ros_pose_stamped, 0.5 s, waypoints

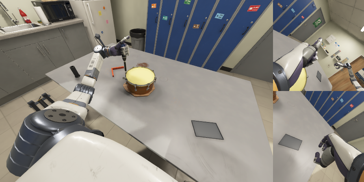R 470 -339 263, 1 0 -100, 97 25 1, 10, tips 18 29 107, 18 65 107, 7 43 74, -10 40 66, -21 39 60. L 563 384 317, -26 -96 8, -96 24 -15, 0, tips 66 -95 80, 21 -35 66, 5 -32 62, -11 -31 62, -27 -37 69. Base. Head 32 48. Camera 117 43 560, 57 36 -74, 54 -84 0
right_pose: {position: {x: 0.4704, y: -0.3394, z: 0.2626}, orientation: {x: 0.610, y: 0.792, z: 0.001, w: 0.005}}
right_gripper: {position: 0.0103}
right_thumb: {thumb_x: 0.0177, thumb_y: 0.0288, thumb_z: 0.1067}
right_index: {index_x: 0.0175, index_y: 0.0651, index_z: 0.1073}
right_middle: {middle_x: 0.0066, middle_y: 0.0432, middle_z: 0.0740}
right_ring: {ring_x: -0.0099, ring_y: 0.0403, ring_z: 0.0663}
right_little: {little_x: -0.0212, little_y: 0.0394, little_z: 0.0599}
left_pose: {position: {x: 0.5635, y: 0.3836, z: 0.3166}, orientation: {x: 0.371, y: -0.566, z: 0.490, w: 0.549}}
left_gripper: {position: 0.0000}
left_thumb: {thumb_x: 0.0659, thumb_y: -0.0947, thumb_z: 0.0799}
left_index: {index_x: 0.0214, index_y: -0.0350, index_z: 0.0659}
left_middle: {middle_x: 0.0051, middle_y: -0.0318, middle_z: 0.0615}
left_ring: {ring_x: -0.0114, ring_y: -0.0305, ring_z: 0.0621}
left_little: {little_x: -0.0271, little_y: -0.0366, little_z: 0.0690}
base: {forward: 0.0000, left: 0.0000, turn_left: 0.000}
head: {pan: 0.566, tilt: 0.831}

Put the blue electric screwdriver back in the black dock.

right_pose: {position: {x: 0.4701, y: -0.3396, z: 0.2626}, orientation: {x: 0.610, y: 0.792, z: 0.002, w: 0.005}}
right_gripper: {position: 0.0110}
right_thumb: {thumb_x: 0.0176, thumb_y: 0.0287, thumb_z: 0.1067}
right_index: {index_x: 0.0173, index_y: 0.0646, index_z: 0.1066}
right_middle: {middle_x: 0.0066, middle_y: 0.0433, middle_z: 0.0742}
right_ring: {ring_x: -0.0100, ring_y: 0.0401, ring_z: 0.0660}
right_little: {little_x: -0.0207, little_y: 0.0391, little_z: 0.0592}
left_pose: {position: {x: 0.5585, y: 0.4041, z: 0.3356}, orientation: {x: 0.442, y: -0.601, z: 0.457, w: 0.484}}
left_thumb: {thumb_x: 0.0644, thumb_y: -0.0955, thumb_z: 0.0800}
left_index: {index_x: 0.0216, index_y: -0.0359, index_z: 0.0633}
left_middle: {middle_x: 0.0051, middle_y: -0.0351, middle_z: 0.0561}
left_ring: {ring_x: -0.0119, ring_y: -0.0340, ring_z: 0.0569}
left_little: {little_x: -0.0272, little_y: -0.0373, little_z: 0.0658}
base: {forward: 0.0000, left: -0.0001, turn_left: 0.000}
